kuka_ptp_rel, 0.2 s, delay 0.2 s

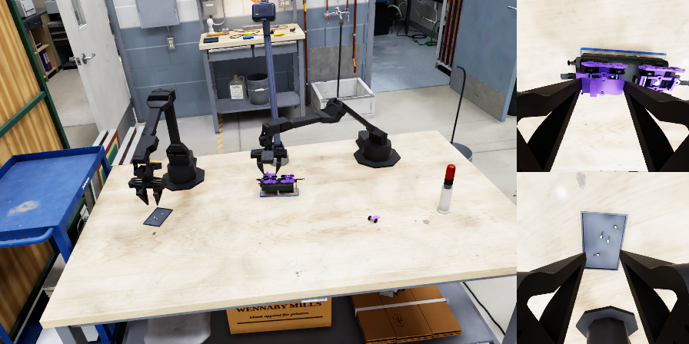R joints -16 -3 121 0 62 -1, 358 -553 85, 0 0 -100, -26 -97 0, 40. L joints 69 47 39 -1 91 62, 262 -62 105, 3 -4 -100, 14 99 -4, 48. Camera 1719 -132 1003, -85 1 -52, 7 99 -9

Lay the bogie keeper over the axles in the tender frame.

R: GRIP(40.0)
L: PTP_REL {A1 -0.06, A2 2.24, A3 -3.86, A4 0.00, A5 2.71, A6 0.05}
L: GRIP(46.0)
